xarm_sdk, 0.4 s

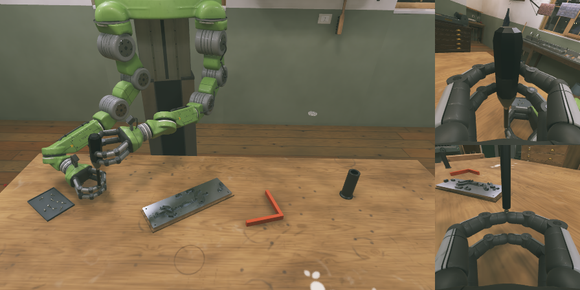R 504 -297 49, 68 68 -26, 70 -71 0, 0, tips 19 -6 130, 18 5 130, -18 6 130, -18 -6 130. L 534 -266 232, 48 -87 -6, -84 -48 24, 27, tips 18 21 146, 18 -22 146, -18 -22 146, -18 21 146. Base. Camera 1292 -64 717, -81 20 -55, 23 97 1
right.set_servo_cartesian([504.5, -296.7, 49.0, -179.4, -75.0, 44.2])
right.set_gripper_position(0)
right.move_thumb(18.5, -6.2, 130.0)
right.move_index(18.4, 5.4, 130.1)
right.move_middle(-18.4, 5.5, 130.4)
right.move_ring(-18.4, -6.3, 130.4)
left.set_servo_cartesian([533.9, -265.8, 231.8, 102.9, -75.6, 16.4])
left.set_gripper_position(181)
left.move_thumb(18.1, 20.7, 145.8)
left.move_index(18.4, -22.2, 146.0)
left.move_middle(-18.4, -22.0, 145.5)
left.move_ring(-18.4, 20.9, 145.7)
base.move(0.0, 0.0, 0.0)

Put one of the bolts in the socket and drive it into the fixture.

right.set_servo_cartesian([506.0, -294.6, 57.4, -179.5, -75.1, 44.3])
right.set_gripper_position(1)
right.move_thumb(18.5, -5.2, 130.0)
right.move_index(18.4, 0.4, 126.2)
right.move_middle(-18.4, 0.5, 128.1)
right.move_ring(-18.4, -1.0, 127.8)
left.set_servo_cartesian([533.7, -265.6, 232.7, 102.7, -75.6, 16.6])
left.set_gripper_position(84)
left.move_thumb(18.3, -9.2, 130.0)
left.move_index(19.4, 21.8, 120.9)
left.move_middle(-17.4, 20.1, 121.5)
left.move_ring(-18.4, -21.0, 120.8)
